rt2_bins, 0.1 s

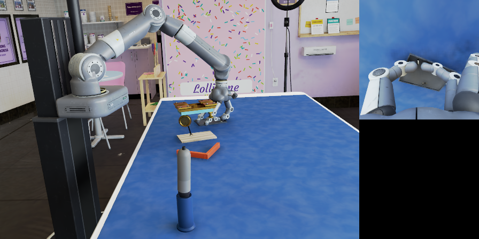R 538 392 13, -4 -5 -100, -62 -78 6, 8, tips 0 -16 158, 30 122 159, 0 14 160, -30 123 158. Base. Camera 780 -1210 504, -26 92 -28, 96 26 -6

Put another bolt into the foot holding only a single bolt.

0 128 128 128 128 128 128 241 128 128 128 128 128 128 128 128 128 128 128 128 128 128 128
